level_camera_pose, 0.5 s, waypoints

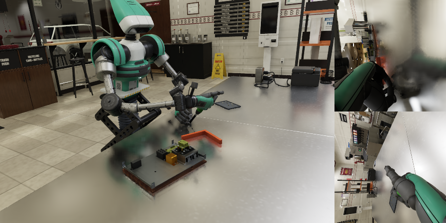R 200 317 1187, 35 -21 91, 84 50 -21, 0, tips 66 95 80, 22 46 77, 5 44 76, -11 41 75, -29 45 75. L 91 481 1181, 64 66 -39, 52 0 85, 0, tips 18 -38 106, 19 -51 108, 7 -44 65, -10 -41 58, -21 -41 53. Base. Camera 484, -2 32 95, 100 6 0
R550579547535479591584550479000t500500500i500500500m500500500r500500500l500500500 L523620545564566461552500585000t500500500i500500500m500500500r500500500l500500500 B500500500

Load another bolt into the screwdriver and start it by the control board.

R549581547536479591584550479000t499500500i500500497m500501497r500501498l500500499 Lt499497499i501504498r500501500l500501501
